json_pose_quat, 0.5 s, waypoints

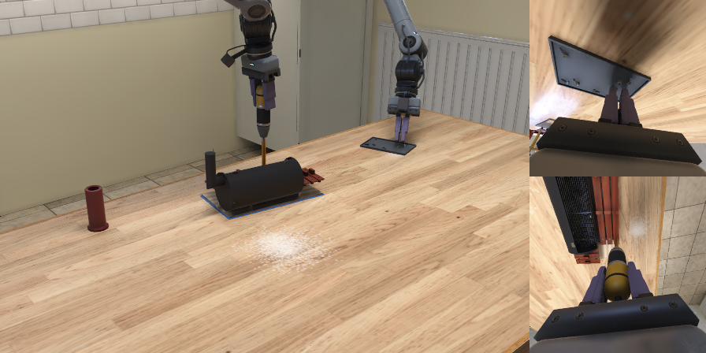R 244 -203 222, 0 12 -99, -100 0 0, 36. L 305 288 34, 23 -38 -89, 86 52 0, 8. Base. Camera 1435 -1183 647, -71 59 -38, 64 77 -1
{"right": {"position": [0.244, -0.203, 0.222], "rotation": [0.042, -0.707, 0.705, 0.043], "gripper": 0.036}, "left": {"position": [0.305, 0.288, 0.034], "rotation": [0.201, 0.479, 0.847, -0.113], "gripper": 0.008}, "base": [0.000, 0.000, 0.000]}

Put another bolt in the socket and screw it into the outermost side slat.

{"right": {"position": [0.244, -0.203, 0.220], "gripper": 0.000}, "left": {"gripper": 0.009}}
